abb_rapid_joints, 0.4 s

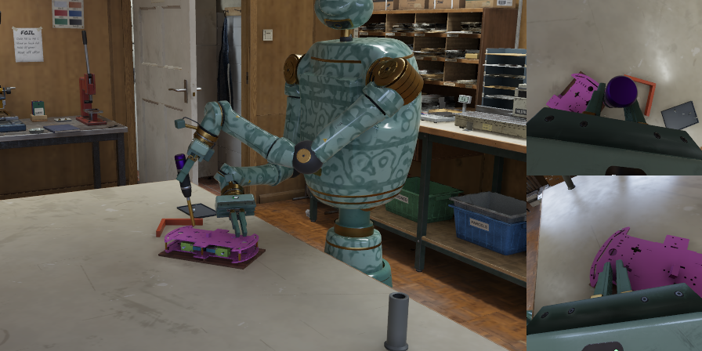R joints 9 1 -20 94 73 -78 138, 413 29 64, 21 81 -55, 97 -25 0, 9. L joints 46 -19 -45 76 37 -107 60, 524 -137 201, 48 -21 -85, -41 -91 0, 32. Torso joints 365. Base. Camera 1178 1574 626, -46 -86 -23, -88 47 1
T_ROB_R: MoveAbsJ [8.5,0.9,-19.8,94.1,72.9,-78.1,138.2], vmax, fine, tool0;
T_ROB_R: g_MoveTo 8.8;
T_ROB_L: MoveAbsJ [45.8,-19.1,-44.9,75.6,36.5,-106.7,60.2], vmax, fine, tool0;
T_ROB_L: g_MoveTo 31.7;
Set_torso [365.4];
Set_base [0.0,0.0,0.0];

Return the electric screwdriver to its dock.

T_ROB_R: MoveAbsJ [8.6,0.9,-19.8,93.8,72.5,-78.2,138.3], vmax, fine, tool0;
T_ROB_R: g_MoveTo 9.4;
T_ROB_L: MoveAbsJ [45.7,-18.8,-45.1,75.1,36.4,-105.5,59.9], vmax, fine, tool0;
T_ROB_L: g_MoveTo 0.2;
